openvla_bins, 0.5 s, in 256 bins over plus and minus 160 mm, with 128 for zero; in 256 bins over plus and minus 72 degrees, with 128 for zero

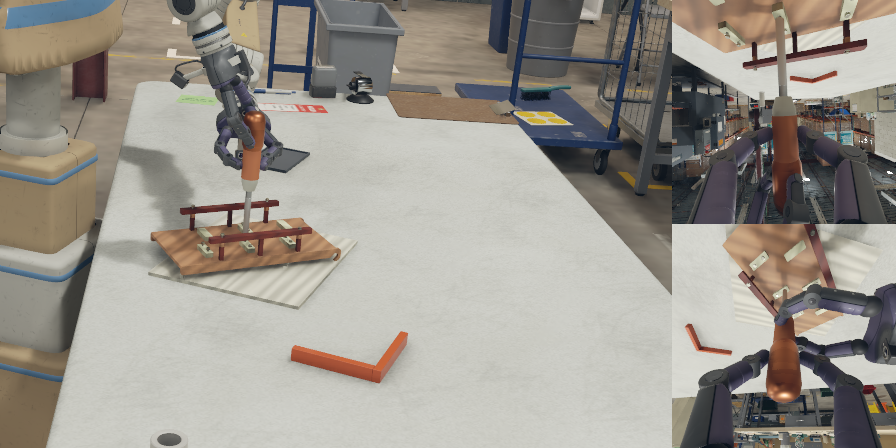R -135 -142 1772, 36 89 29, 14 -36 92, 29, tips 0 -23 145, 0 23 145. L -140 -99 1794, 16 64 -75, 98 2 22, 23, tips 0 21 145, 0 -18 145. Base. Camera 739, 9 -93 -36

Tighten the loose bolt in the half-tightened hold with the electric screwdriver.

127 130 128 128 128 128 28 128 128 128 128 128 128 128 130 129 128 128 128 16 128 128 128 128 128 128 128 128 128
